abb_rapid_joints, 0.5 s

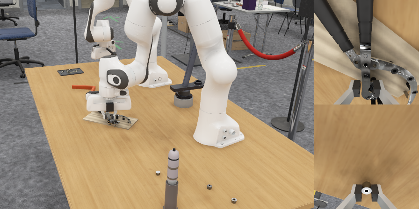R joints -43 26 -21 143 36 15 -38, 201 -780 785, 0 0 -100, 87 50 0, 15. L joints 18 24 15 141 -28 17 -43, 428 77 795, 2 2 -100, -98 21 -2, 21. Camera 856 1509 1522, -39 -83 -41, -91 41 4
T_ROB_R: MoveAbsJ [-43.5,25.8,-21.1,143.3,36.3,15.5,-38.1], vmax, fine, tool0;
T_ROB_R: g_MoveTo 15.1;
T_ROB_L: MoveAbsJ [18.2,24.2,15.4,141.1,-28.4,17.1,-42.6], vmax, fine, tool0;
T_ROB_L: g_MoveTo 20.7;

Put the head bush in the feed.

T_ROB_R: MoveAbsJ [-30.0,12.5,-31.9,152.8,21.0,17.6,-29.5], vmax, fine, tool0;
T_ROB_R: g_MoveTo 0.4;
T_ROB_L: MoveAbsJ [10.8,14.6,18.7,148.7,-20.6,18.2,-44.5], vmax, fine, tool0;
T_ROB_L: g_MoveTo 29.7;
